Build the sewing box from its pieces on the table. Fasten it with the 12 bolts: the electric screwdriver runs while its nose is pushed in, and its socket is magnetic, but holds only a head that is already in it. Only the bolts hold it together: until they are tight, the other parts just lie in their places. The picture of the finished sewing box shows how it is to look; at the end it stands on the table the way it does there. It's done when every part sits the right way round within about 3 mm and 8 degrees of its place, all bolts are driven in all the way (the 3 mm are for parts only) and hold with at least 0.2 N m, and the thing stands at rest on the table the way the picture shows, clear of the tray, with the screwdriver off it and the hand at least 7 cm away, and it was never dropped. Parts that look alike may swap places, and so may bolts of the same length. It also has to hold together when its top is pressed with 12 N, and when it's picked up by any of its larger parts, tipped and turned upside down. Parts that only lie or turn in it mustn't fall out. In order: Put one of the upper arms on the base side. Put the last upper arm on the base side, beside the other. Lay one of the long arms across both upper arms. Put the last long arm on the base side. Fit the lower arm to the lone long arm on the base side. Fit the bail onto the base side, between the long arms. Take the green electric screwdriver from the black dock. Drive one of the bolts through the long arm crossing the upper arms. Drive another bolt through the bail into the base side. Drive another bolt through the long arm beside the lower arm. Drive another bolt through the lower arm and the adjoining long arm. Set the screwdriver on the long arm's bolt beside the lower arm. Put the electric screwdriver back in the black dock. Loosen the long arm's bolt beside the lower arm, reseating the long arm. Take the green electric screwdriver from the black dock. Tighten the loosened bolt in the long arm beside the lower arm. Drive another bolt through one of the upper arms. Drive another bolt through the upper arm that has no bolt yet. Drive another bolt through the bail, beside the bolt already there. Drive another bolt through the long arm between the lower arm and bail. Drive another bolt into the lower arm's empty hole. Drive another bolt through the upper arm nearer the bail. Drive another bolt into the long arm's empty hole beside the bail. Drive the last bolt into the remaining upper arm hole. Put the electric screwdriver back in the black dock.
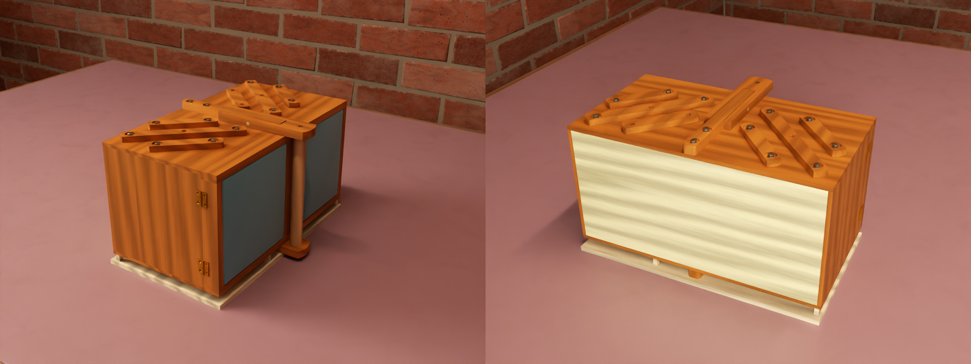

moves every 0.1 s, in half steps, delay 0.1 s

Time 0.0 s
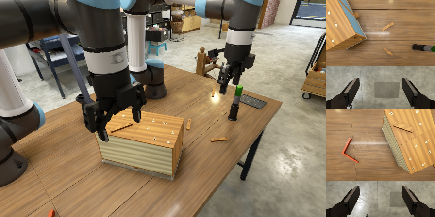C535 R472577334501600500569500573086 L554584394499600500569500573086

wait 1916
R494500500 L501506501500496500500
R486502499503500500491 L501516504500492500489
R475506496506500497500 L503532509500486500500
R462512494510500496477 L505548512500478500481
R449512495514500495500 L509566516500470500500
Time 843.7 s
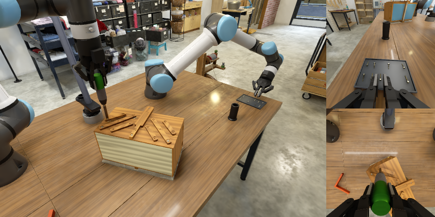C535 R440576393499600504569498573031 L636650494444552436424500565010

R501498499497500500500
R500504500
hold
hold
R500504497499500499500
hold
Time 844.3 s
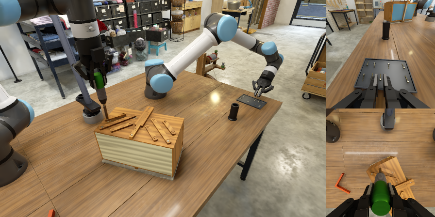C535 R440575393499600503569498573031 L636650494444552436424500565010

hold
hold
hold
hold
hold
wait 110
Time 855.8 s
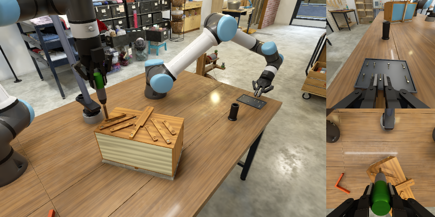C535 R440575393499600504569498573031 L636650494444552436424500565010

hold
hold
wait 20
R500504497496500498500
hold
R500502497
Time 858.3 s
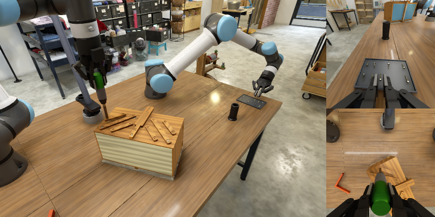C535 R440575393499600503569498573031 L636650494444552436424500565010

hold
R501502499
R501500499
hold
R501500499497500497500
R501500499
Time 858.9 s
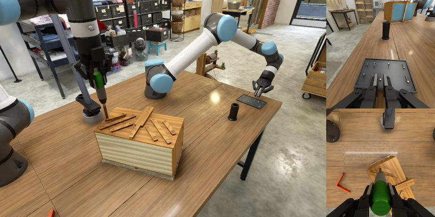C535 R440575393499600503569499573031 L636650494444552436424500565010

R500498497
hold
R500498500
hold
R500496500
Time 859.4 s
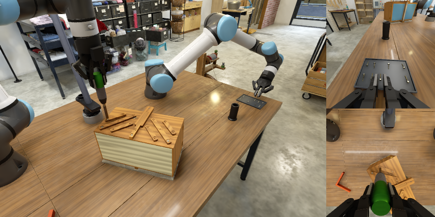C535 R440575393500600502569499573031 L636650494444552436424500565010

hold
R500496500
hold
hold
hold
